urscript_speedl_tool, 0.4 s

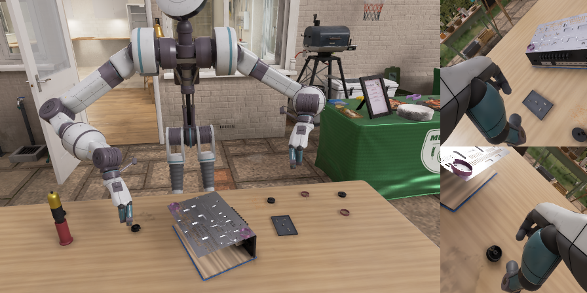R -368 722 899, 0 100 1, 45 1 -89, 29, tips 24 24 133, 24 93 135, 8 55 93. L 290 548 1010, 0 100 0, 30 0 95, 28, tips 24 -24 133, 25 -92 135, 9 -55 93. Base. Camera 782, 0 42 91, 100 1 0

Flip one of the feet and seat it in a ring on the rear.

speedl(in_tool([0.049, 0.002, 0.079, -0.01, 0.00, 0.23]), a=5) # right
rq_move(191) # right
set_thumb([0.000, 0.000, 0.000]) # right
set_index([0.000, 0.000, 0.000]) # right
set_middle([0.000, 0.000, 0.000]) # right
speedl(in_tool([0.000, 0.000, 0.000, 0.00, 0.00, 0.00]), a=5) # left
rq_move(193) # left
set_thumb([0.000, 0.000, 0.000]) # left
set_index([0.000, 0.000, 0.000]) # left
set_middle([0.000, 0.000, 0.000]) # left
set_base([0.000, 0.000, 0.000])
